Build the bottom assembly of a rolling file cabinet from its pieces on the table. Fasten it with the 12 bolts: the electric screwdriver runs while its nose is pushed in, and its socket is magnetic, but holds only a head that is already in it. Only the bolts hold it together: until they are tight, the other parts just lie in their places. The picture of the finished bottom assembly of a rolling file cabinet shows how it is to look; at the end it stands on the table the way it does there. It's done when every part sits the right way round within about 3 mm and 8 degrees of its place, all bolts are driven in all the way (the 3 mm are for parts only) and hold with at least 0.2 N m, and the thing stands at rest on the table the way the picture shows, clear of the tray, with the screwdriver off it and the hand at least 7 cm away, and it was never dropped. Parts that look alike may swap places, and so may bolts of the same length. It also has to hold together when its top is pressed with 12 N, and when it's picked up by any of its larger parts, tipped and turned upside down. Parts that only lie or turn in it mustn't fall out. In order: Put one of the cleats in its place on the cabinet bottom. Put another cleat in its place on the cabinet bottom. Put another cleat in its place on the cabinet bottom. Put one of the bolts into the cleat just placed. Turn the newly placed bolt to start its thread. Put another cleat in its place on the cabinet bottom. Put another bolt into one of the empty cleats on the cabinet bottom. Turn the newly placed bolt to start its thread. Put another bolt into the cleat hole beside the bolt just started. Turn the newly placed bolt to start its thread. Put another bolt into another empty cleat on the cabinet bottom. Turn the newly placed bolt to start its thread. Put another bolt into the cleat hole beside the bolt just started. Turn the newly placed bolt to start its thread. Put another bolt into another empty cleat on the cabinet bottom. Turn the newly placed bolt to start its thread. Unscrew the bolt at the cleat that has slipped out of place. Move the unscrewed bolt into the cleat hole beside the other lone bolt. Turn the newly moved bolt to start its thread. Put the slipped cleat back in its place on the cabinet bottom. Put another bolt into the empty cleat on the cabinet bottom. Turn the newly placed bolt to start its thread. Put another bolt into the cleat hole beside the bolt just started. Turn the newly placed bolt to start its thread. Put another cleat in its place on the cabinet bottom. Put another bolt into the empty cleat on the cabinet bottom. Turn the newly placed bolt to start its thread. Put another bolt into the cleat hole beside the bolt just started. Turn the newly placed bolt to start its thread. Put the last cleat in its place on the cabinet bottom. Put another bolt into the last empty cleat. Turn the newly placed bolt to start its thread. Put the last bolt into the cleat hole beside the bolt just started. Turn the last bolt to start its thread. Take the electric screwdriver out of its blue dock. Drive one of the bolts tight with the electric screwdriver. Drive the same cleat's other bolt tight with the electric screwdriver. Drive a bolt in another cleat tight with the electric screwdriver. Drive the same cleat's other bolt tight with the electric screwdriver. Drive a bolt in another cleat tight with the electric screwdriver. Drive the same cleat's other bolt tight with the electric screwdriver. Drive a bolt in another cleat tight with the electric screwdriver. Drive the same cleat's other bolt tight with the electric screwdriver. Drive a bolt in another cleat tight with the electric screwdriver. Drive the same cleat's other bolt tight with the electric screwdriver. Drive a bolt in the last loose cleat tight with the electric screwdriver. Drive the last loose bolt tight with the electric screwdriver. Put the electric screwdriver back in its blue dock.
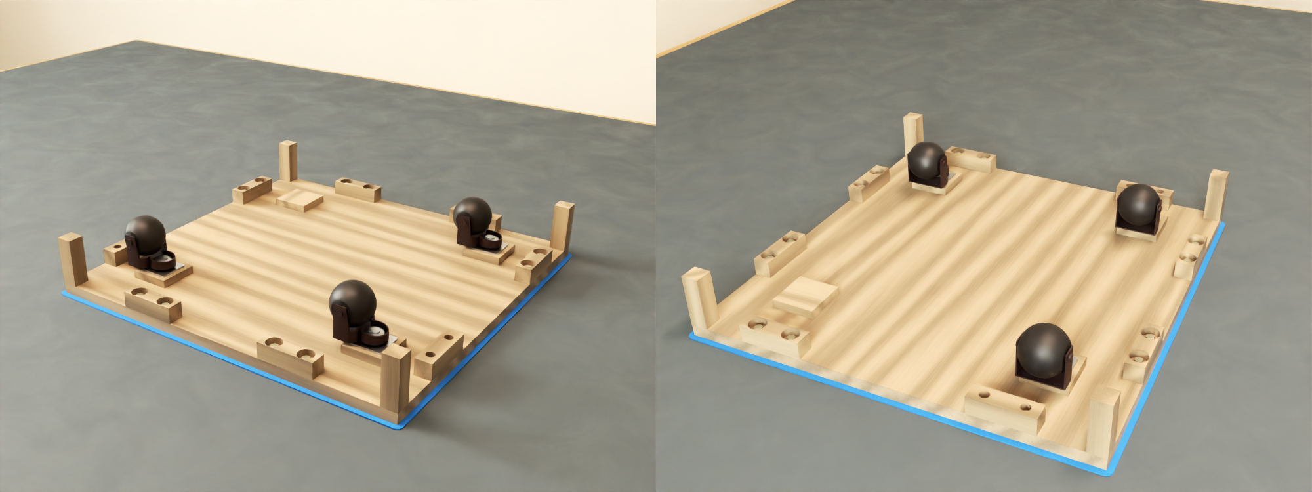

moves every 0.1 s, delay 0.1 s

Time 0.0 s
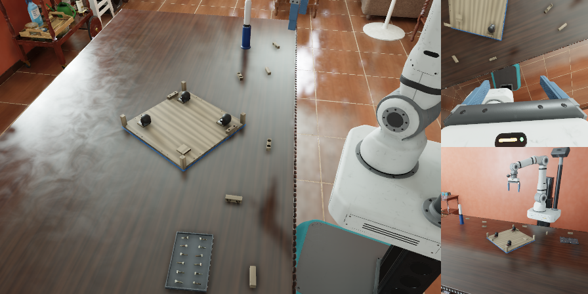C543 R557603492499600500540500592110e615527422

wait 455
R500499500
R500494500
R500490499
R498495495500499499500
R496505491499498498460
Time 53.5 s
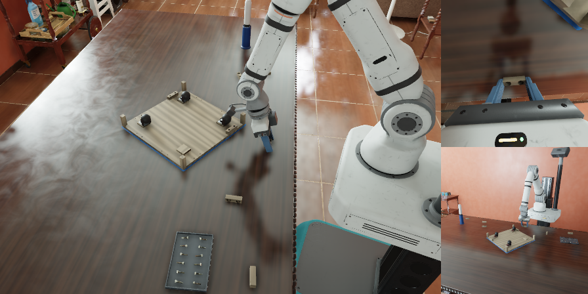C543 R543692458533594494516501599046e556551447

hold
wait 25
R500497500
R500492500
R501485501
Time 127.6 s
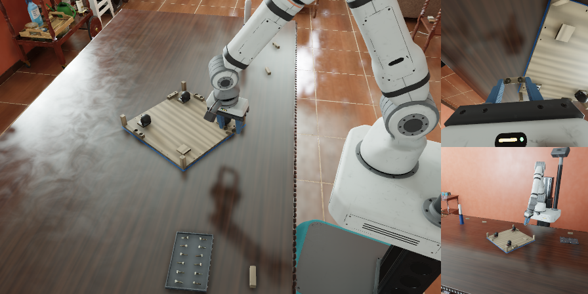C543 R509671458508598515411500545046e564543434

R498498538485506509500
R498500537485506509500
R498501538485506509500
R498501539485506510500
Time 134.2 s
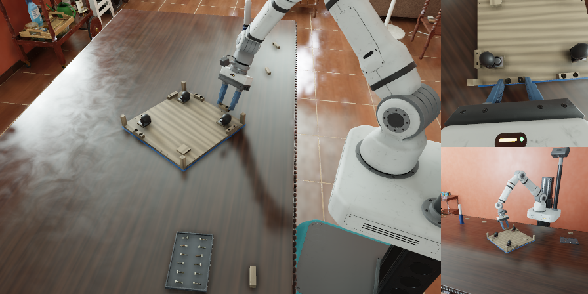C543 R506686502467587463425500566046e565563479

R501505499
R501504499
R501504499
R501504500
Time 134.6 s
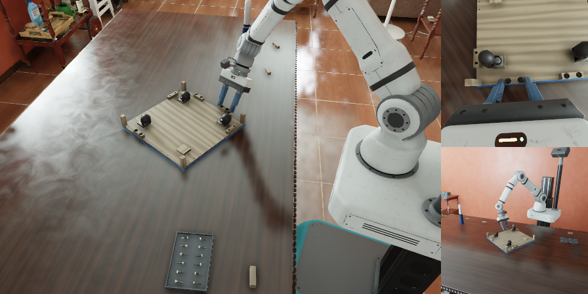C543 R506689502466586462425500566046e564565480

R500503500
hold
R500501500
hold
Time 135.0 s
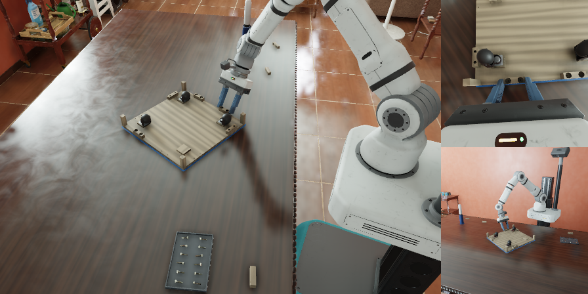C543 R506690502466586462425500566046e564566480

R500501500
R500501500
R500501500
hold
R500500500
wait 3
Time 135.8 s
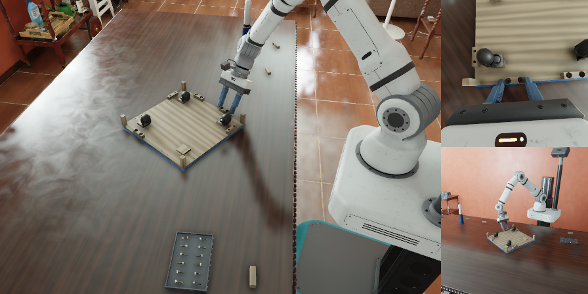C543 R506690502466586462425500566046e564566480

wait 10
R500499500
hold
R500498500499500500500
R499498499
R499500499498500500500
hold
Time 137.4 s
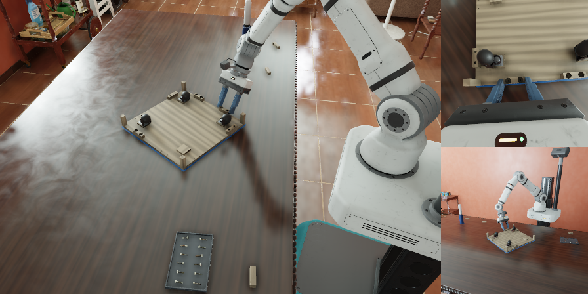C543 R506689502466586461425500566046e564566480

R500501500
hold
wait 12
R500500500500500500514
R500500500500500500510
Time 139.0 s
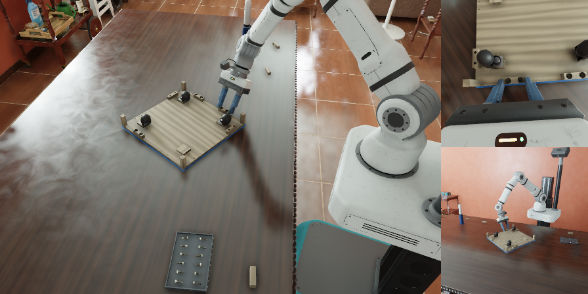C543 R506690502466585460425501566046e564566481

hold
hold
hold
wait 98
R501496500
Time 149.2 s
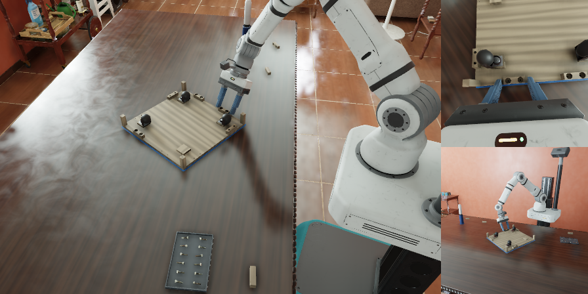C543 R506690502466585460425501566056e564566481

R502491501
R502483501
R501476500501499500493
R498477492503495498500
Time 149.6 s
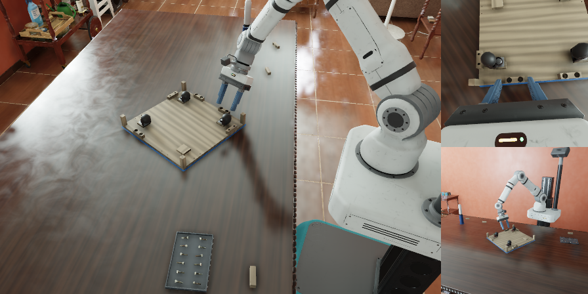C543 R506685502466585460425501566056e565564479

R493484482505491496500
R489492474507487494493
R488496470509485494500
R488498469509485495493
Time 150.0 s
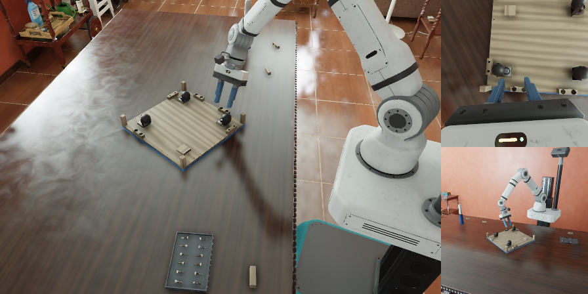C543 R503679494477590464416501555042e564558472

R487498469509485495500
R487500469510485495493
R487500468510485496500
R488500467510485497493
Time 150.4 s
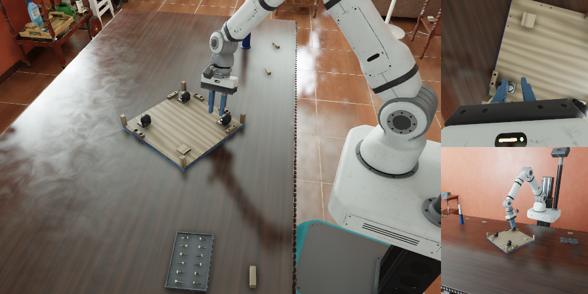C543 R497678478493597475405501532028e557555458

R487500467511485497500
R488500467511485498492
R489500468511485499500
R490500468510485499500
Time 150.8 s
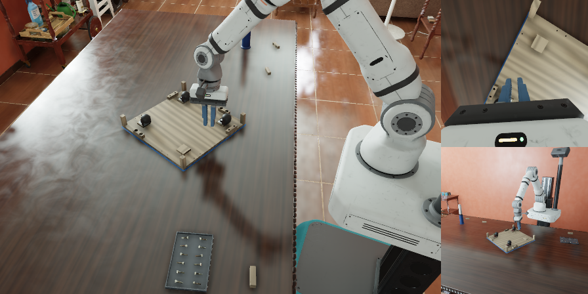C543 R492678465500600491401500510013e553553446

R490501466510485499500
R491501467511485500500
R492500468511485501500
R493500468510485502500
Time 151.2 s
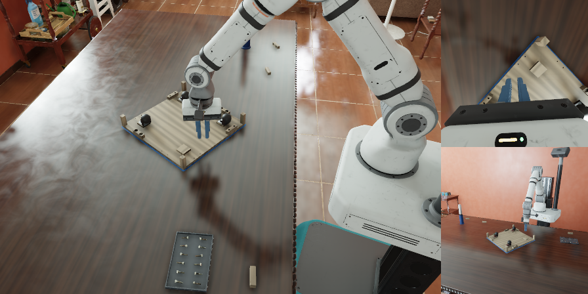C543 R487679451500600507401501488013e551552434

R494501467510485502500
R495500467511485503500
R496499466510485504500
R497498466510485504500
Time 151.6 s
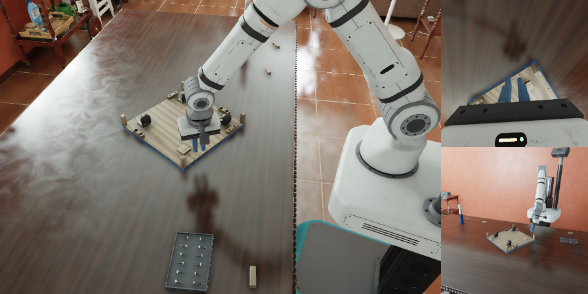C543 R485679436493597521406501466013e551551422

R497498466510485504500
R498499465509485505500
R499499465509485506500
R500499465509485506500
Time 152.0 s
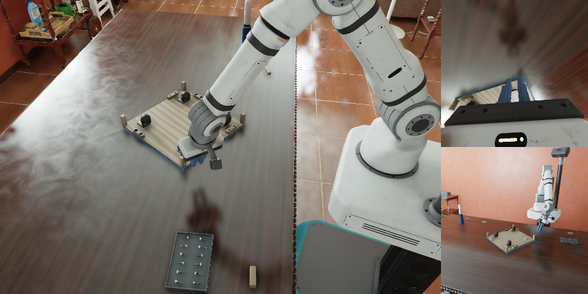C543 R484678421480593532416501446013e553550411

R500499465509485506500
R501499465508485507500
R503498465507485508500
R504497464507485508500
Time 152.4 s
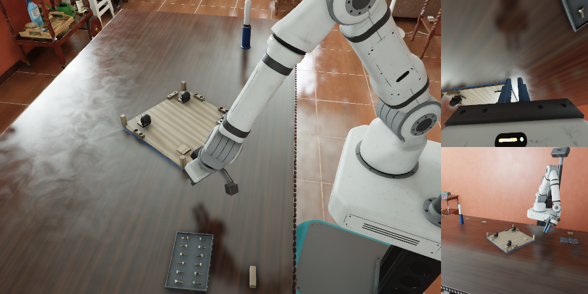C543 R485678406463585537430500429013e556550400

R505497464507485508500
R506498464507485509500
R507498465506485509500
R508498465505485509500
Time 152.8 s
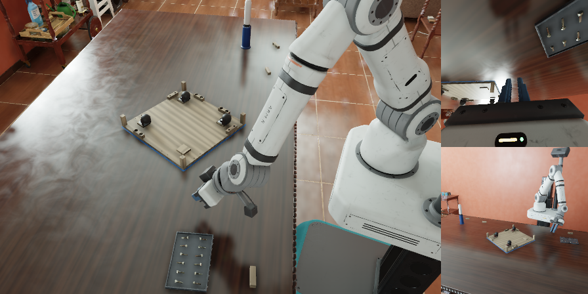C543 R487676391445576535447501415013e559550390

R509497465505485510500
R509498465504485510500
R509499465504485510500
R509501466503485510500
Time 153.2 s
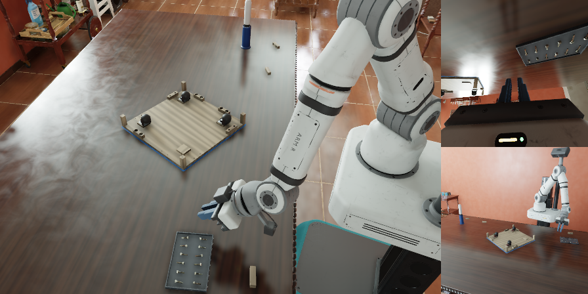C543 R490676377430566527464501407013e562551384

R509503466502486510500
R508507470502487509500
R507510473501489508500
R506513480501492505500
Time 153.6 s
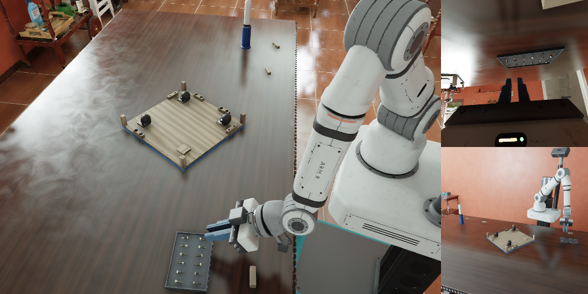C543 R494678362416553513485500401013e563557372

R504516488500495503500
R502516494500497502500
R500513498
R500507499
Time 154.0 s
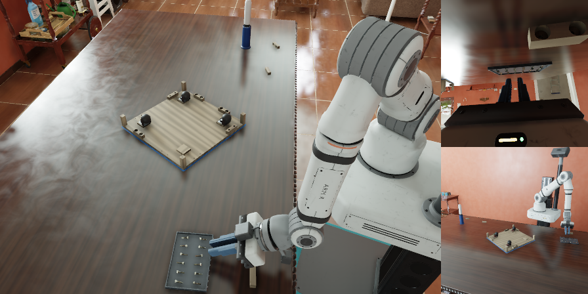C543 R496684359414550509490501400013e561563367

hold
R500500500
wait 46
R499500500500499500500
R498501501500498500500
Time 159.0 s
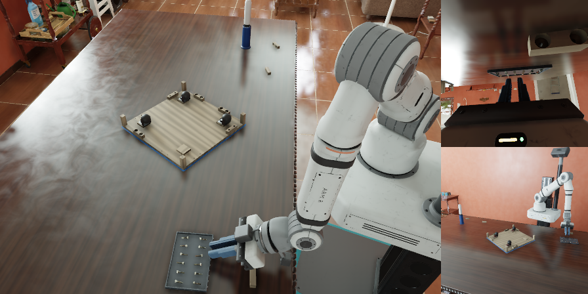C543 R495685358414550508490500400013e560564366

R496502501500497500500
R496502501500496500500
R496502500500496500500
R496502500500496500500
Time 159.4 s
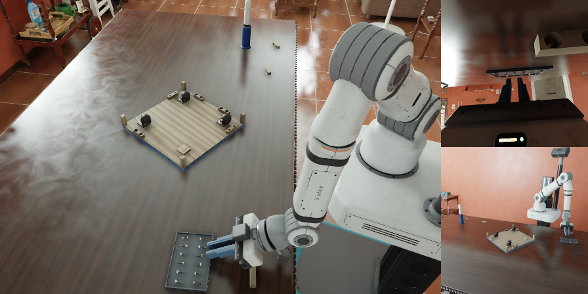C543 R494686359414550504496501400013e557565368

R495501500500496500500
R495501500500496500500
R495502500500496500500
R495502501500496500500
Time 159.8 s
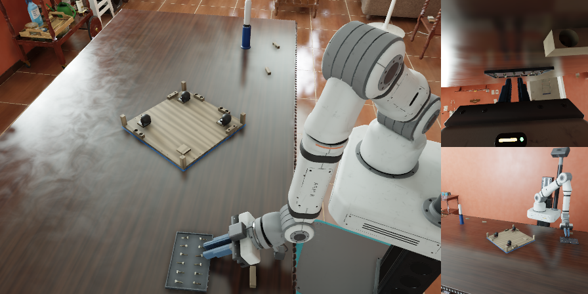C543 R492687359414550499502501400013e555566370

R495502501500496500500
R496502500500496500500
R496503500500497500500
R496503500
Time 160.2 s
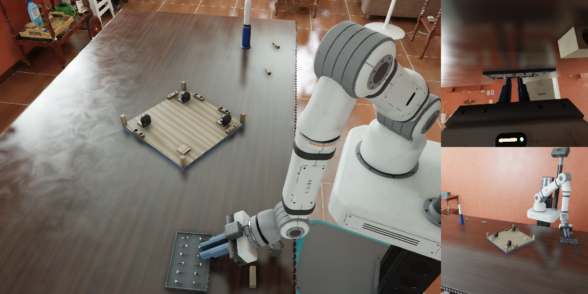C543 R490688359414551494507501400013e553566372

R497504500499499500500
R498504500
R499503501
R500502501
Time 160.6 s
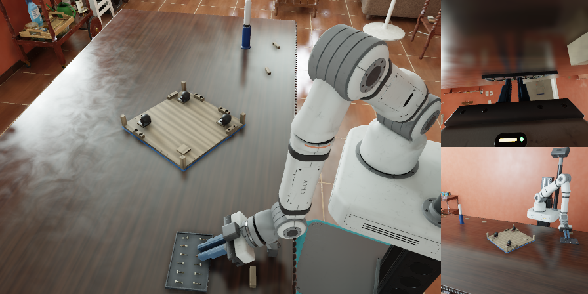C543 R489689359414551493508500400013e551568372

R500502500
hold
R499501500
R500501501
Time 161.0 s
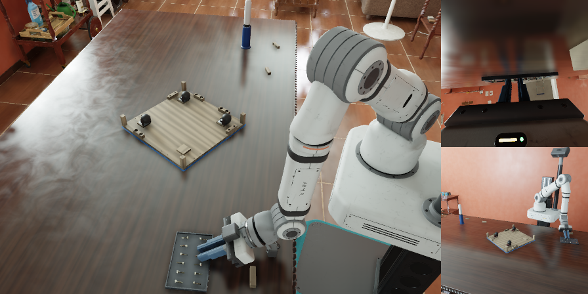C543 R488690359414550493508500400013e551569372

hold
R500502500
hold
R500500500
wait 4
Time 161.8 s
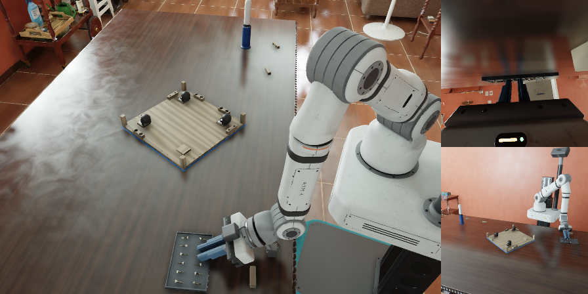C543 R488690359414550493508500400013e551569372

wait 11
R500500500500500500495
hold
hold
R501500500500500500504
R501500500500500500504
R500500500
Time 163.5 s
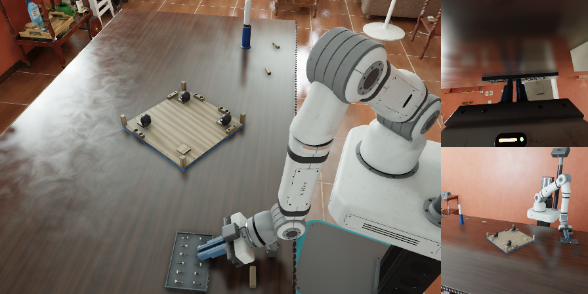C543 R489690359414550493508500400007e551569372

hold
hold
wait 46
R500497500
R500492500
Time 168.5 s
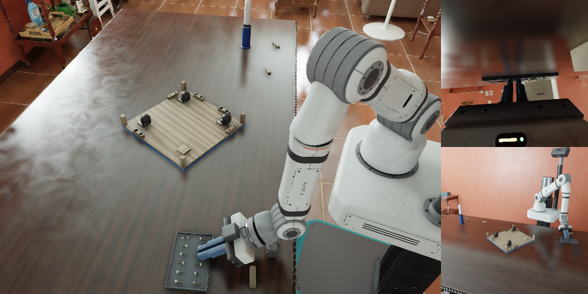C543 R489690359414550493508500400006e551569372

R500485500
R501476499
R501470501500501500500
R501464507501503498500
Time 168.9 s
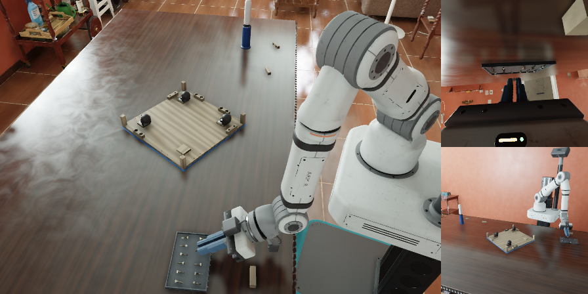C543 R489682359414550493508500400006e554563374

R502467517501507496500
R504475528500512493500
R505485534500515491500
R505491536499516490500
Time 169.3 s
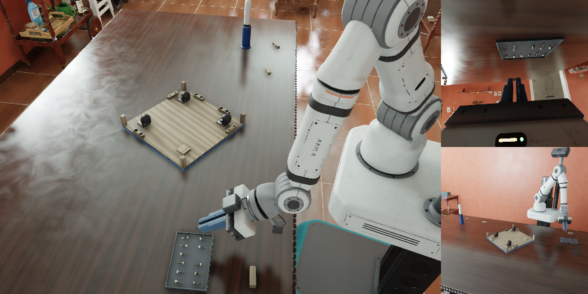C543 R490670370419558506492501400006e565548385

R505495535499517491500
R505497535499517491500
R505499535498516491500
R505500536497516491500
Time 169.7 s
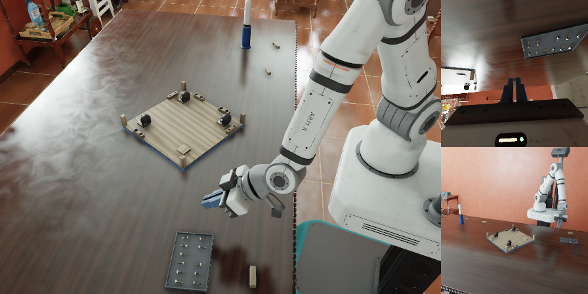C543 R492668385431569523469500405006e568544392

R505501536497516491500
R507502535496516491500
R507502534496516491500
R506502534496517491500
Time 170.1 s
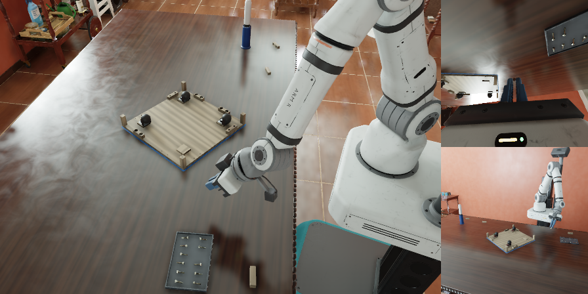C543 R495669400448579533448501415006e568542399

R506502534495517492500
R507502534494516492500
R507501534494516493500
R506501533494516493500
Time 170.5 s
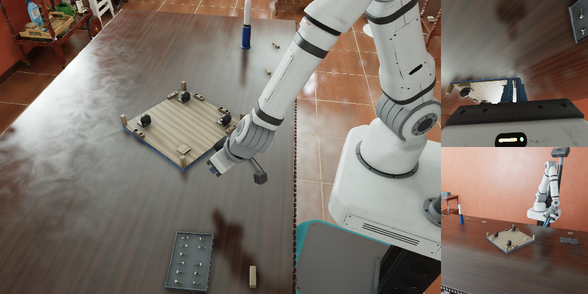C543 R498670415466587536429501430006e567541407

R506501532493516493500
R506501531493516494500
R506501531493516495500
R507500532492517495500
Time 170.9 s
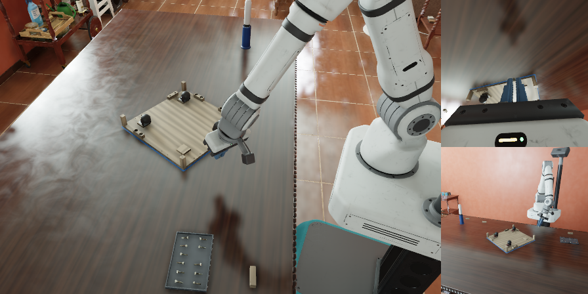C543 R500671428482593533414502448006e566541415

R507499532492517495500
R506499532492516496500
R506500532491516496500
R506501532491516497500
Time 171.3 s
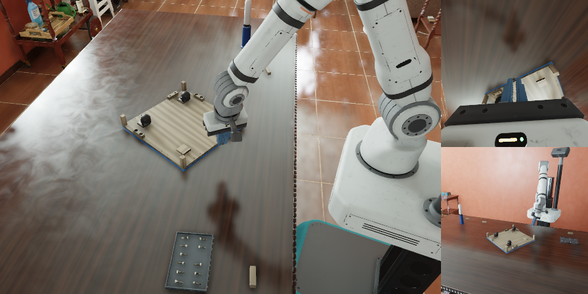C543 R503671442495597523404502470006e565541424

R506501532491516497500
R505501531491516498500
R504500531491516499500
R504500531491516499500
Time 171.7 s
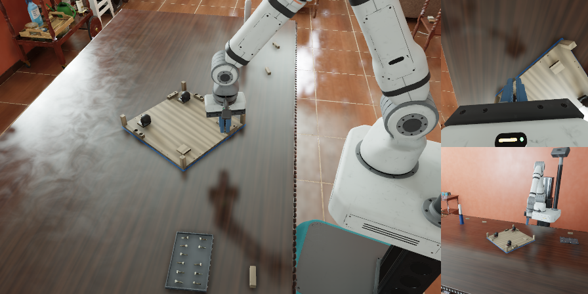C543 R505671456502600510400502494006e564542434

R504500530491515499500
R503500530491515500500
R503500530491516501500
R503500530491516502500
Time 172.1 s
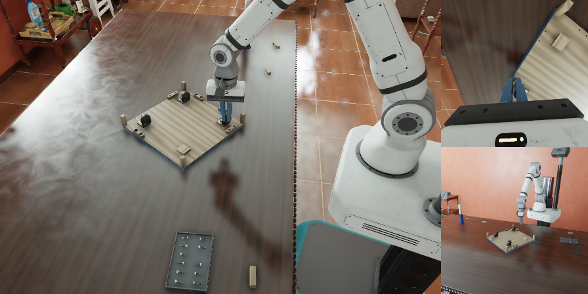C543 R507671469502600495401503517006e564545444

R502500530491516502500
R503501530491516502500
R502502531491516503500
R502503531491516504500
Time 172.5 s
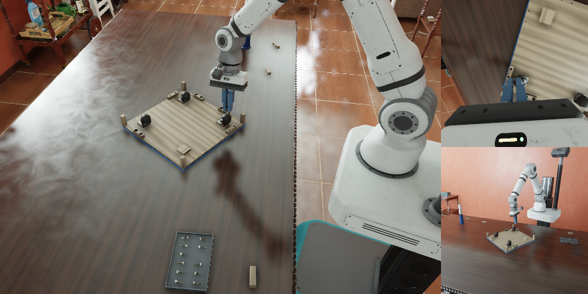C543 R508672482496598481408504539006e565548455

R502504530492516505500
R502505529493515505500
R501507526493513504500
R501511523494511504500
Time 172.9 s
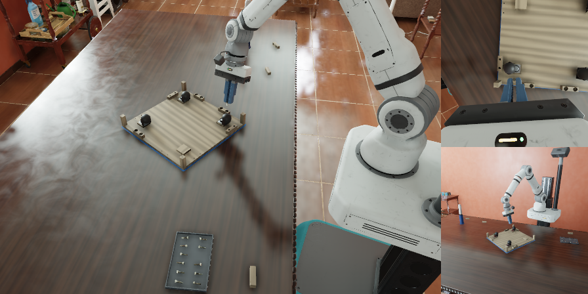C543 R509674494485595472418504558006e567552465

R500514518496509503500
R499517512498506502500
R499517506499503501500
R500513503
